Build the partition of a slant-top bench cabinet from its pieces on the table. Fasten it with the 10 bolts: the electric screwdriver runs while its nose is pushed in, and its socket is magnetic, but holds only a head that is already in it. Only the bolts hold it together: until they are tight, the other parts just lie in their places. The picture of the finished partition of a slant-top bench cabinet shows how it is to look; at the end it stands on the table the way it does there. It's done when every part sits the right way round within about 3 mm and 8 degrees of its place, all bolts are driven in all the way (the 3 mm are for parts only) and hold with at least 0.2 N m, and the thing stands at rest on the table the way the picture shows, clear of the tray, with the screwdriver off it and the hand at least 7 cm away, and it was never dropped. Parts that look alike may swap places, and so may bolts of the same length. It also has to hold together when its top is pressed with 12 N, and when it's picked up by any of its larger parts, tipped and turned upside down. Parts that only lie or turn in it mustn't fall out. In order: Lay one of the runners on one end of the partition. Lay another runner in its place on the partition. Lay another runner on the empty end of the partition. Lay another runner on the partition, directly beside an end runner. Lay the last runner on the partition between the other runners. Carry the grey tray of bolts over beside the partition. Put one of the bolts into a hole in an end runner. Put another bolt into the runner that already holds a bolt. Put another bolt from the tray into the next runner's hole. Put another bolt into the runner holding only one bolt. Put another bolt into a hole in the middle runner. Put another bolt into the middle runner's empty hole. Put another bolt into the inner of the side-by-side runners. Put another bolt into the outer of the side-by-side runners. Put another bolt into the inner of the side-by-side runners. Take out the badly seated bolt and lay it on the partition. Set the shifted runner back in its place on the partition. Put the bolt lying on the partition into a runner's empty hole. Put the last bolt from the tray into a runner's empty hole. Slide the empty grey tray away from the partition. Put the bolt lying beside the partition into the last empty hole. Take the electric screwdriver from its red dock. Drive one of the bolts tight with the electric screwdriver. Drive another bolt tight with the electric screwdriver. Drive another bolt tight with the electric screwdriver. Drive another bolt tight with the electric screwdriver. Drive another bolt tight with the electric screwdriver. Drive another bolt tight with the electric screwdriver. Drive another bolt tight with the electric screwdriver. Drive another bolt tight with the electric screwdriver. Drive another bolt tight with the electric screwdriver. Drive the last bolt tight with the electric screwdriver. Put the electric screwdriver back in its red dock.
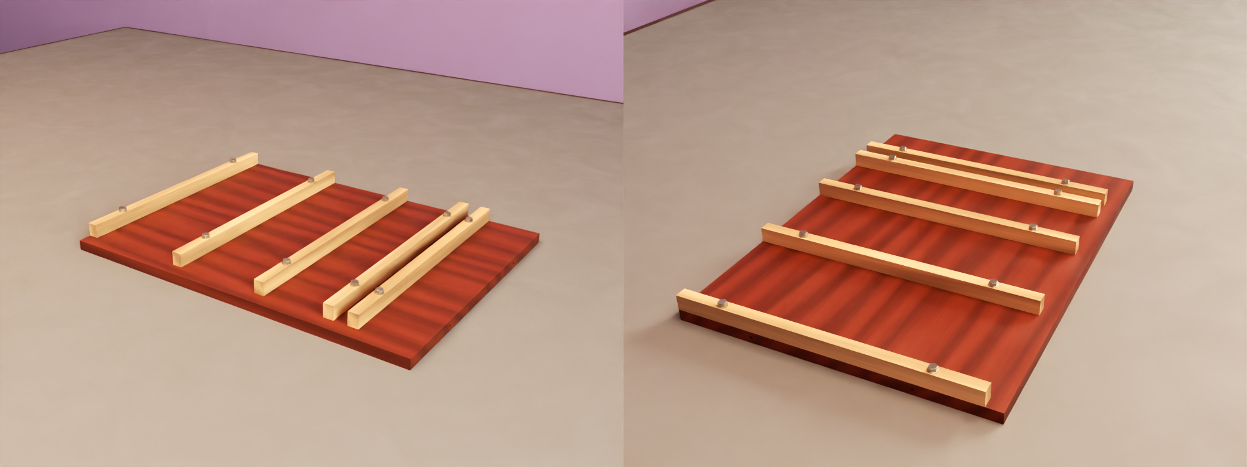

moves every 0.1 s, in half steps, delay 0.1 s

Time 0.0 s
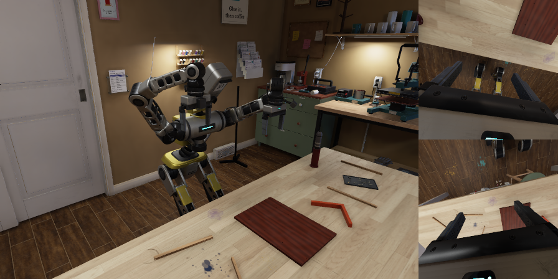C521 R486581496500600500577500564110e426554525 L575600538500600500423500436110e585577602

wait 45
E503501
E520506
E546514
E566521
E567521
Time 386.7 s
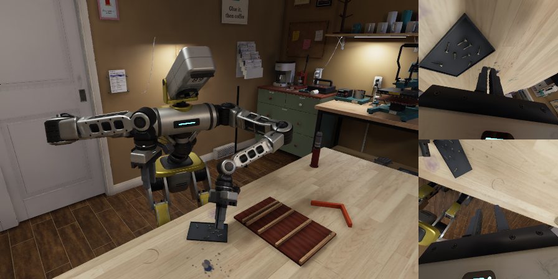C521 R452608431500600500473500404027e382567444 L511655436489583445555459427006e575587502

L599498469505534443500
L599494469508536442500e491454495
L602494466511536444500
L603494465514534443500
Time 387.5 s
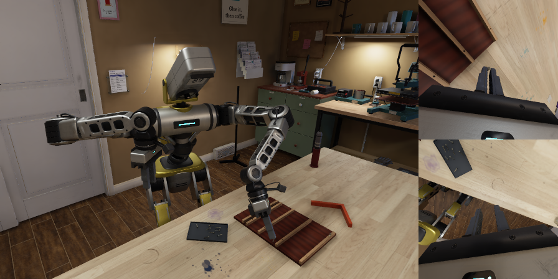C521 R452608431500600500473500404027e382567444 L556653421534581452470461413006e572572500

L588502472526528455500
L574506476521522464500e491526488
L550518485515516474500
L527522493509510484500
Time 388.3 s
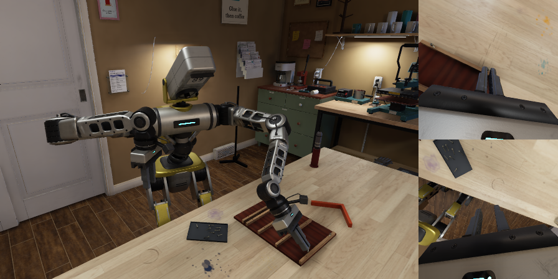C521 R452608431500600500473500404027e382567444 L579657414554573459440500420006e568580496

hold
hold
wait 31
L500502500
L500504500
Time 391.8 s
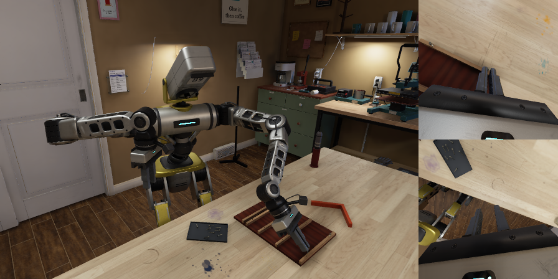C521 R452608431500600500473500404027e382567444 L579657414554573459440500420006e568580495

L500508500
L500512500
L500514500
L501512498
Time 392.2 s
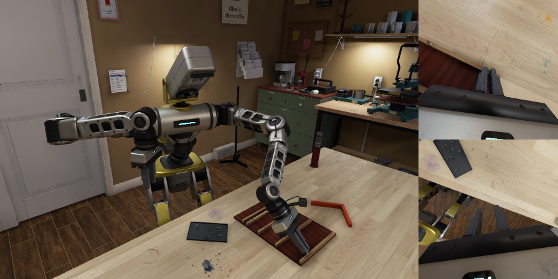C521 R452608431500600500473500404027e382567444 L579659414554573459440500420006e568581495

L501508498
L498506499
L497508501
R500500500
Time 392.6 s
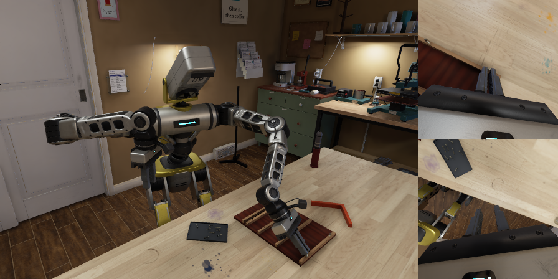C521 R452608431500600500473500404027e382567444 L579660414555573459440500420006e567583495

L499510502
hold
hold
hold
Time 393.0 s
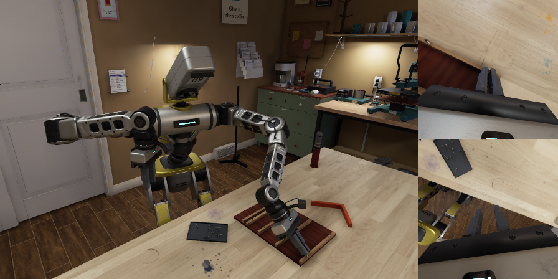C521 R452608431500600500473500404027e382567444 L579660414555572459440500420006e567583495

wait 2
L496504502
L496498502
hold
L500496500
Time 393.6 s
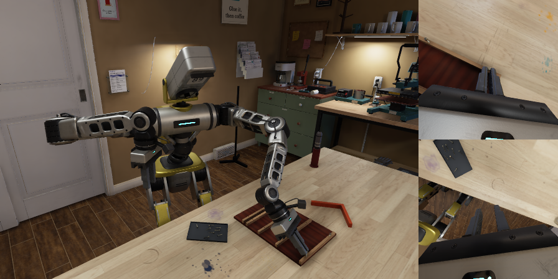C521 R452608431500600500473500404027e382567444 L578661414554573459440500420006e568582495

hold
L500502500
L500506500
L500508500
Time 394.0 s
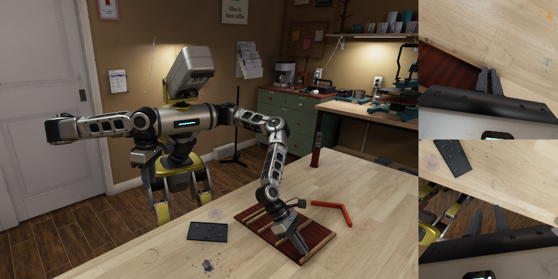C521 R452608431500600500473500404027e382567444 L578661414554573459440500420006e568582495

L499506502
L499504502
hold
hold
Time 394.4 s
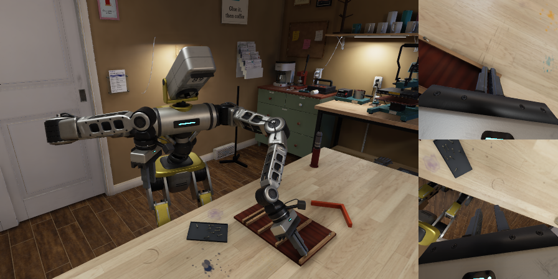C521 R452608431500600500473500404027e382567444 L578662414554573459440500420006e567583495

hold
L500500500500500500514
L500500500500500500505
hold
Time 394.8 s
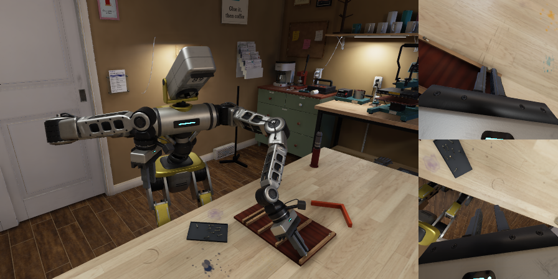C521 R452608431500600500473500404027e382567444 L578662414554573459440500420011e567583495

hold
hold
hold
hold
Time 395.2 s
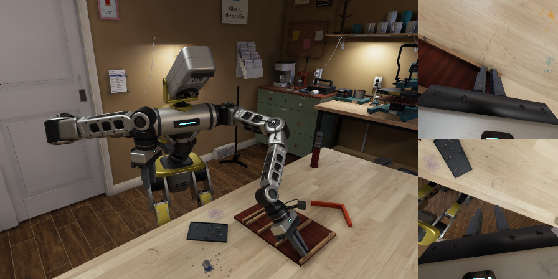C521 R452608431500600500473500404027e382567444 L578662414554573459440500420011e567583495

hold
hold
hold
hold
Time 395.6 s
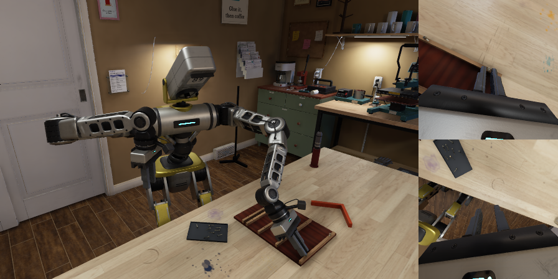C521 R452608431500600500473500404027e382567444 L578662414554573459440500420011e567583495

hold
hold
hold
hold
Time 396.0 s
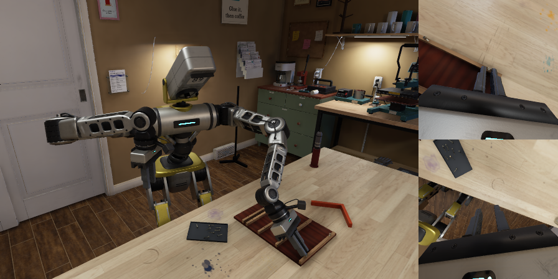C521 R452608431500600500473500404027e382567444 L578662414554573459440500420011e567583495

hold
hold
hold
hold
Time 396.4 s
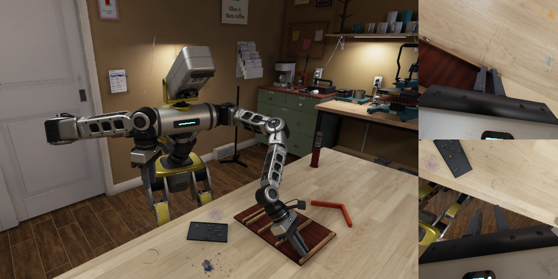C521 R452608431500600500473500404027e382567444 L578662414554573459440500420011e567583495

hold
hold
hold
hold
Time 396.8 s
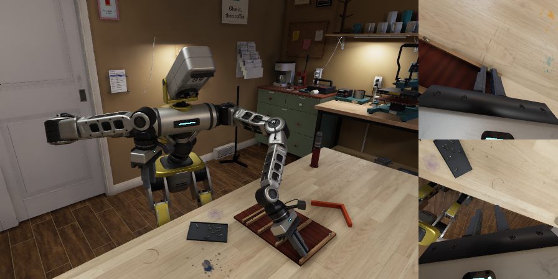C521 R452608431500600500473500404027e382567444 L578662414554573459440500420011e567583495

hold
hold
hold
hold
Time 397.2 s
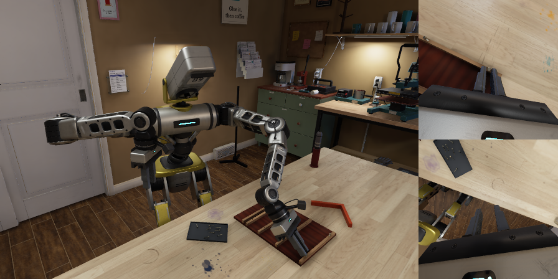C521 R452608431500600500473500404027e382567444 L578662414554573459440500420011e567583495

hold
hold
hold
hold
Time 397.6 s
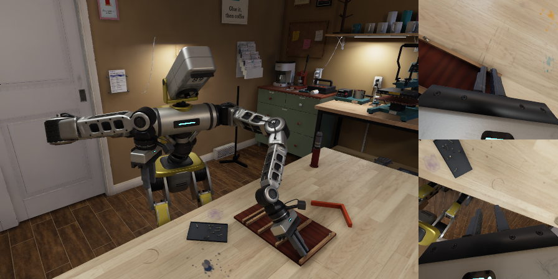C521 R452608431500600500473500404027e382567444 L578662414554573459440500420011e567583495

hold
hold
hold
hold
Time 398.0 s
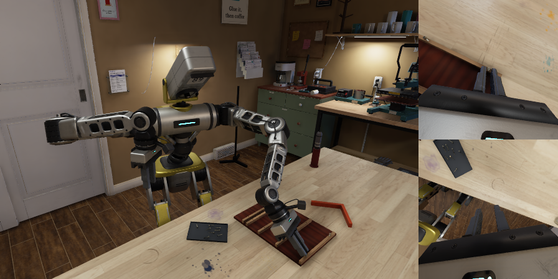C521 R452608431500600500473500404027e382567444 L578662414554573459440500420011e567583495

hold
hold
hold
hold
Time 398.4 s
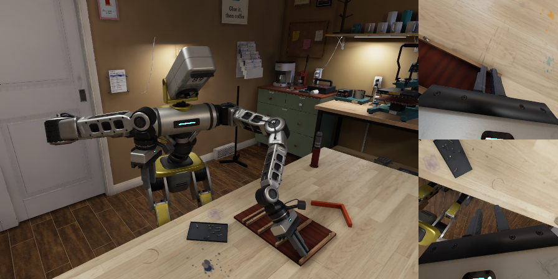C521 R452608431500600500473500404027e382567444 L578662414554573459440500420011e567583495

hold
hold
hold
hold
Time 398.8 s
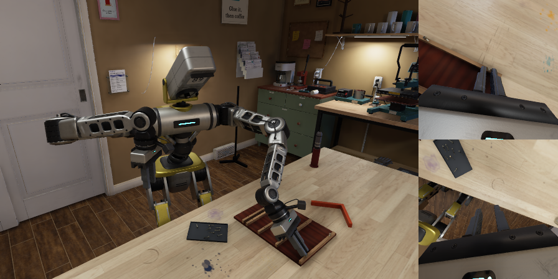C521 R452608431500600500473500404027e382567444 L578662414554573459440500420011e567583495

hold
hold
hold
L500498500
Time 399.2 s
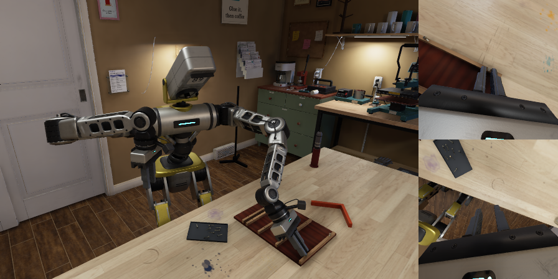C521 R452608431500600500473500404027e382567444 L578662414554573459440500420011e567583495

L500492500
L500484500
L499472502499500502500
L492464502497498505500
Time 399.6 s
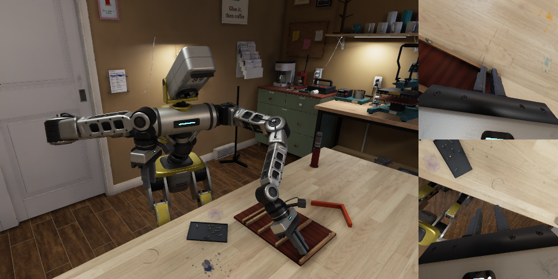C521 R452608431500600500473500404027e382567444 L578659414554573459440500420011e568582495

L474466508495494518500
L454474515492488530500
L432488526488482546500
L415500532486476557504
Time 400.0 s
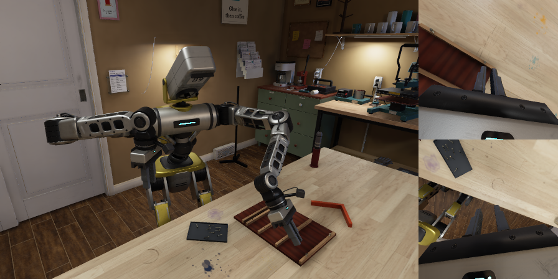C521 R452608431500600500473500404027e382567444 L568653418540581458449481416011e573577500

L406504536487472564500
L398506538492472567500
L396506542496470567500
L396504542502468568500
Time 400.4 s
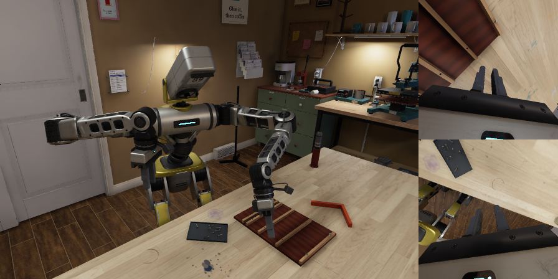C521 R452608431500600500473500404027e382567444 L547653426507590457484459410015e579580507

L396504542507468568500
L397504540511470569503
L397508540517470567500
L399510539522470563496
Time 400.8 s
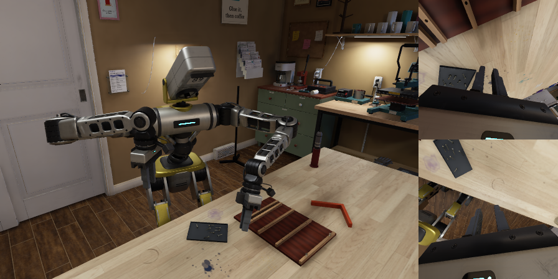C521 R452608431500600500473500404027e382567444 L527654434475589461521466408018e582586511

L407506537523474557500e499534506
L422502531521480549500
L443502523515486534500
L464504514510492522500
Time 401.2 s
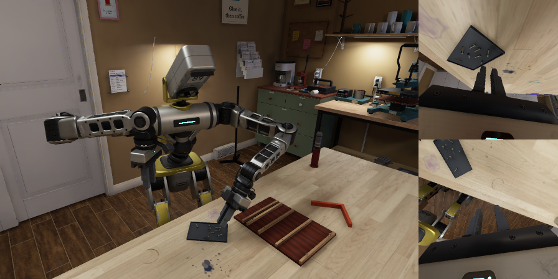C521 R452608431500600500473500404027e382566444 L508655442448579468546494411012e582593512

hold
hold
L500500500500500500500
hold
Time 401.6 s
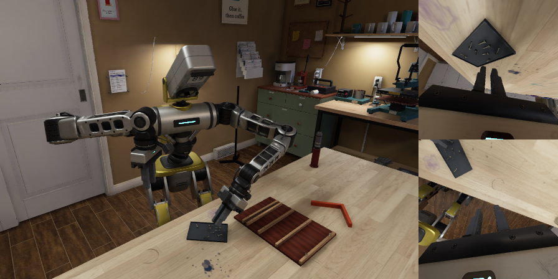C521 R452608431500600500473500404027e382566444 L505655443444576469548500412012e582596513

hold
hold
hold
hold
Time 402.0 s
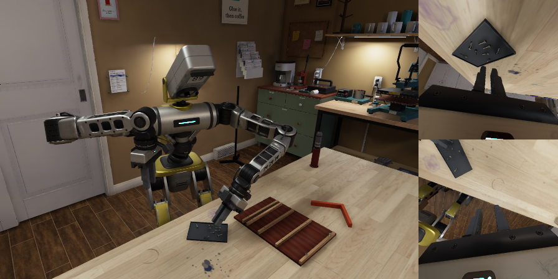C521 R452608431500600500473500404027e382566444 L505655443444576469548500412012e582596513

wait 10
L498502499
L495506497
L491512495
L486518492
L481522489
